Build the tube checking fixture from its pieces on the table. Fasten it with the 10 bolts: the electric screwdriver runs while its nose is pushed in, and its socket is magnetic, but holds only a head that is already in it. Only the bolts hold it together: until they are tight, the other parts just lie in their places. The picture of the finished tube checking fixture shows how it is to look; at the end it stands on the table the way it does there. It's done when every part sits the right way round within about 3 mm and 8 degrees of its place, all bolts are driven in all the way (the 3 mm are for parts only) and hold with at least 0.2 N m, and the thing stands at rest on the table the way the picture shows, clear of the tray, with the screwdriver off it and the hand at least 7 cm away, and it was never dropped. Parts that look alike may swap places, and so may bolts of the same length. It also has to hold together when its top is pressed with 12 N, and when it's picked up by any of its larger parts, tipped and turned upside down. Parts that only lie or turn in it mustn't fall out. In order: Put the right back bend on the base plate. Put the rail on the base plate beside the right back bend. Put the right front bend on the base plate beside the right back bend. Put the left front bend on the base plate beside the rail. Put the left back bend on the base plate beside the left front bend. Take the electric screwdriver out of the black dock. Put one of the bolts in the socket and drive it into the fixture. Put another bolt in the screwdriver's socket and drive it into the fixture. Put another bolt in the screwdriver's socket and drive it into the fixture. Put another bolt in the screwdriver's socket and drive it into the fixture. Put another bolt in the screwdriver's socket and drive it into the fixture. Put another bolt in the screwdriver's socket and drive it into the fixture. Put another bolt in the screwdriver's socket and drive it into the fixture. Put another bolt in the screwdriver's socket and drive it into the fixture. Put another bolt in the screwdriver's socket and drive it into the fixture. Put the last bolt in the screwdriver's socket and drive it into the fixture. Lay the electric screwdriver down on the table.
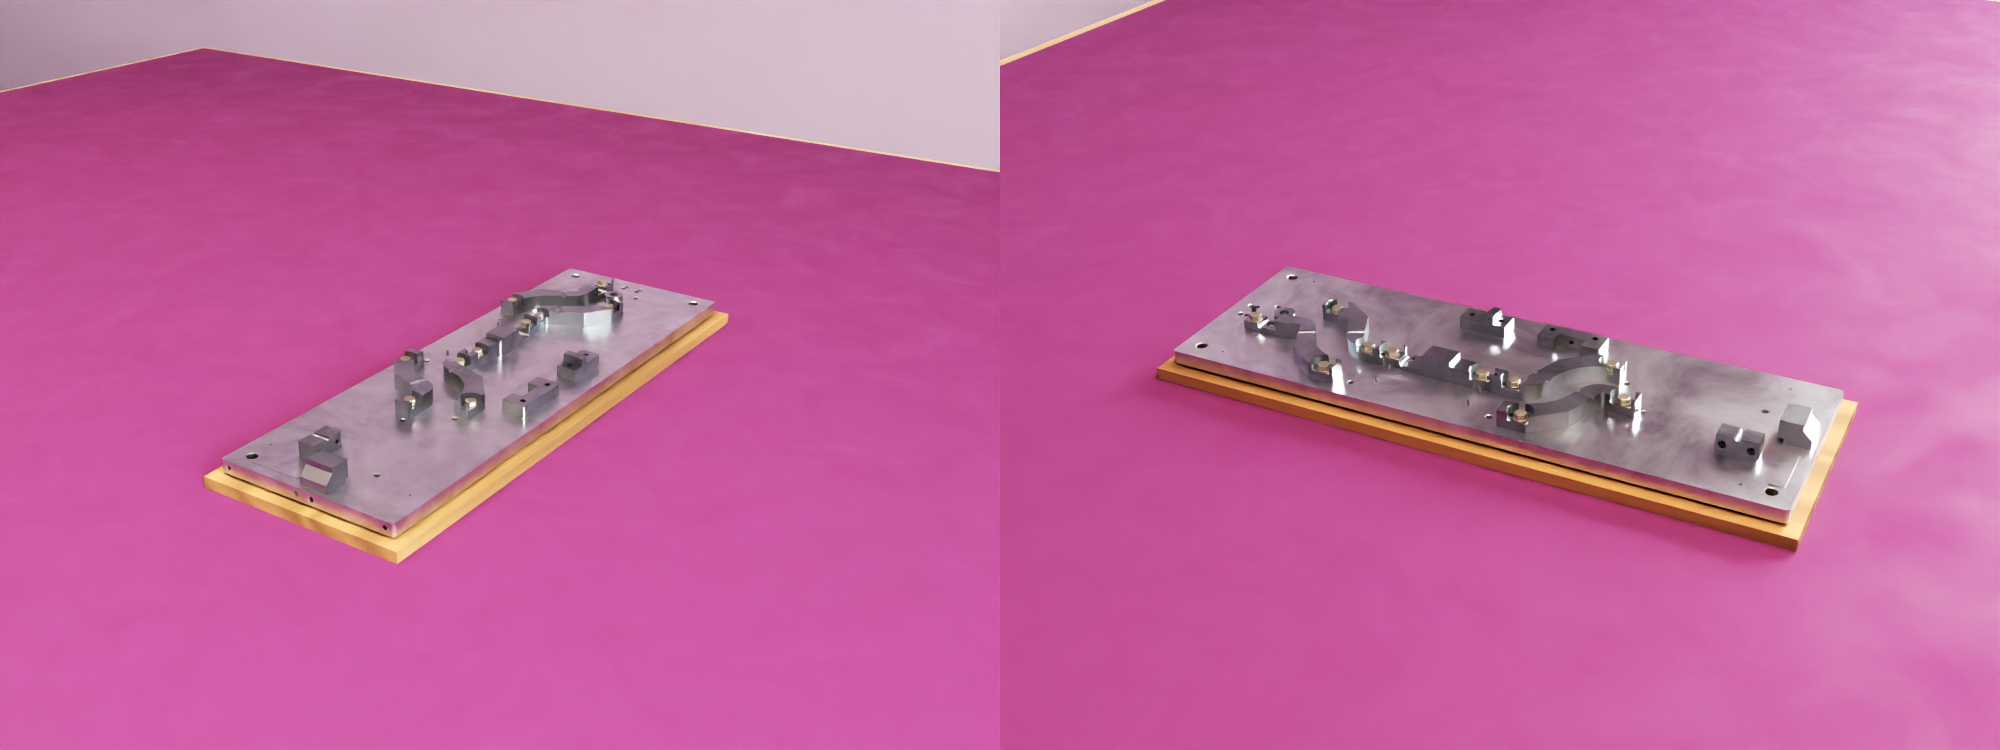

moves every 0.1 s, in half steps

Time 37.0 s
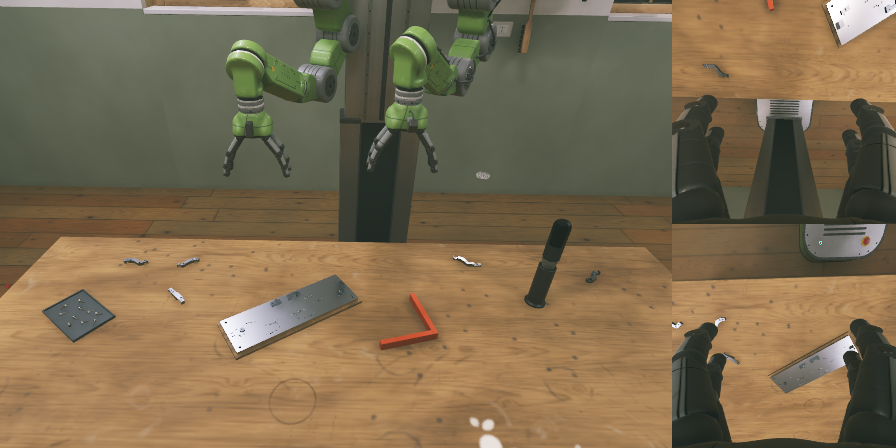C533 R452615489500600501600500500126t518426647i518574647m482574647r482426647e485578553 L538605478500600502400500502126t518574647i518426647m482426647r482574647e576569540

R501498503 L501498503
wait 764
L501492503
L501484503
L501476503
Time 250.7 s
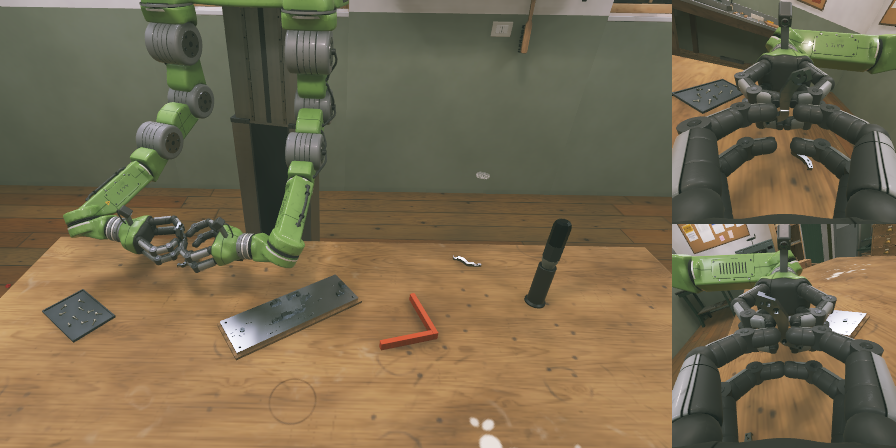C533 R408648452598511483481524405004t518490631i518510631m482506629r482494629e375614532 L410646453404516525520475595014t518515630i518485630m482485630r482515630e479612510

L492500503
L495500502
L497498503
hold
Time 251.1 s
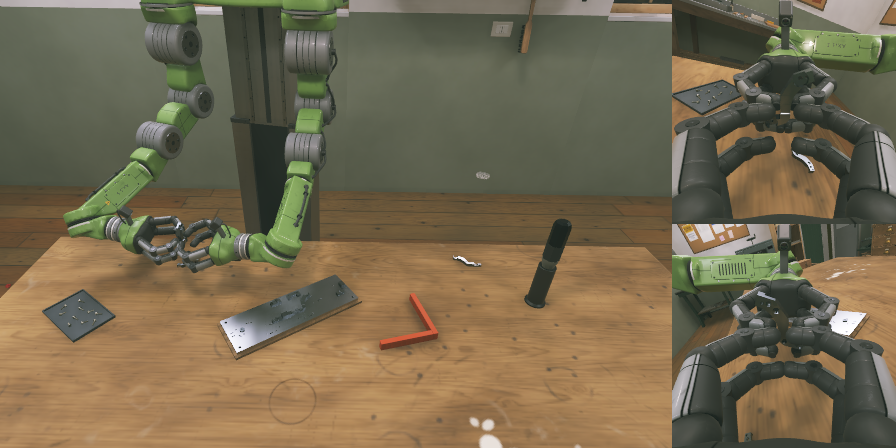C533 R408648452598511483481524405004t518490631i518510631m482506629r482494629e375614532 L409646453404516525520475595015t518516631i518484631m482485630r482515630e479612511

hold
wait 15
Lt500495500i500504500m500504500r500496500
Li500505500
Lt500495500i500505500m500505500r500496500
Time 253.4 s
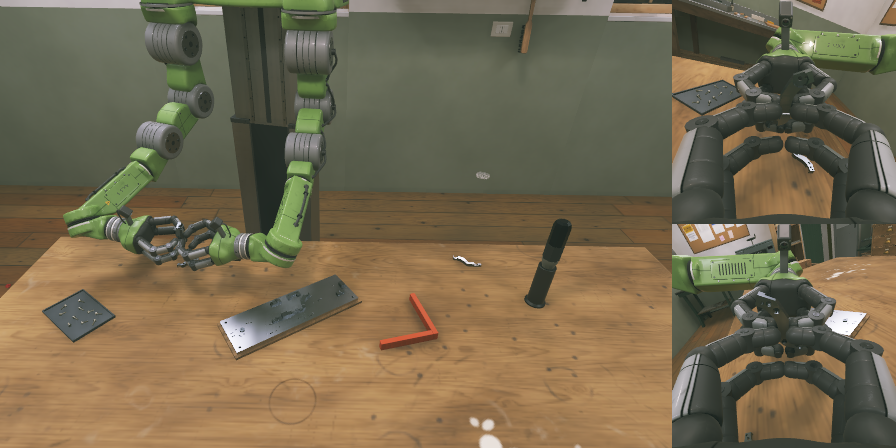C533 R408648452598511483481524405004t518490631i518510631m482506629r482494629e375614532 L409646453404516525520475595007t518513631i518490631m482492631r482508631e479612511

Lt500499499i500502499m500501499r500499499
Lt500496498i500505497m500503497r500497497
Lt500495497i500508496m500505496r500495496
Lt500496498i500506497m500504497r500496497
Lt500497499i500506497m500504498
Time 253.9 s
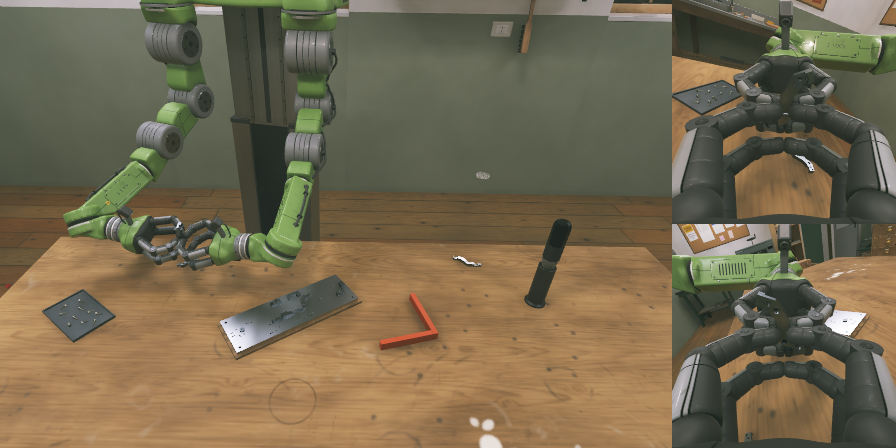C533 R408648452598511483481524405004t518490631i518510631m482506629r482494629e375614532 L409646453404516525520475595004t518511630i518491630m482494629r482507629e479612511

Li500507497m500504498r500496498
Lm500505498
hold
Lt500496498
Li500507496
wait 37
Lt500497499
hold
hold
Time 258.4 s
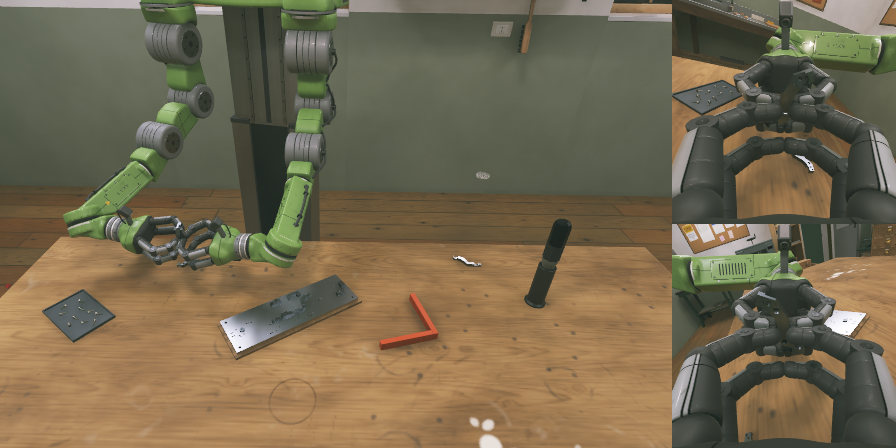C533 R408648452598511483481524405004t518490630i518510631m482506629r482494629e375614532 L409646453404516525520475595004t518511630i518491631m482495630r482507629e479612511

Li500508496
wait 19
Rt500503499i500496498m500497499r500503499
Rt500501500i500499500m500499500r500501500
Rt500499500i500501500m500501500r500499500
Rt500498500i500502500m500502500r500498500
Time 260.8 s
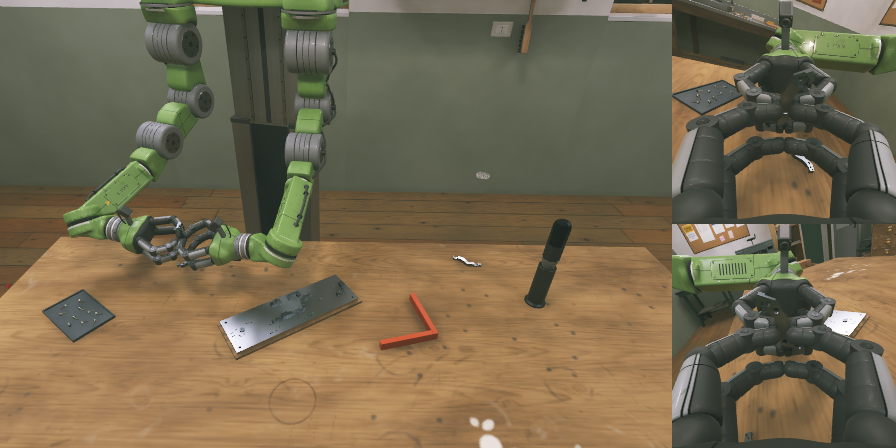C533 R408648452598511483481524405004t518490631i518510631m482507630r482493630e375614532 L409646453404516525520475595004t518511631i518491631m482495630r482507629e479612511

Rt500497500i500503500r500498500
Rt500497500i500504500m500503500r500497500 Lt500496498
Rt500493501i500506500m500508500r500492500 Li500507496
Rt500494500
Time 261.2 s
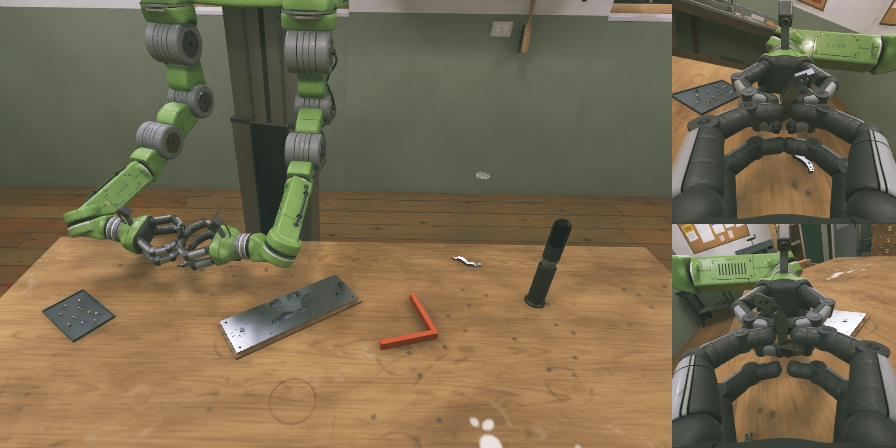C533 R408648452598511483481524405014t518484631i518515631m482512630r482488630e375614532 L409646453404516525520475595004t518511631i518492631m482495630r482507629e479612511

Rt500497500m500507501r500494501
Rr500497501 Lt500496497i500506496
hold
hold
Rr500499500
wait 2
